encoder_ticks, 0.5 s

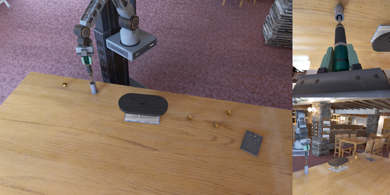R joints 83 19 106 10 46 134, 140 -456 272, 15 -14 -98, 69 72 0, 30. Torso joints 530. Base. Camera 1105 -1019 1088, -44 52 -73, 75 66 1
2992,2260,3256,2166,2575,3575,30,530,0,0,2048

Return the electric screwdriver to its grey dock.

2993,2317,3287,2184,2490,3549,1,530,0,0,2048
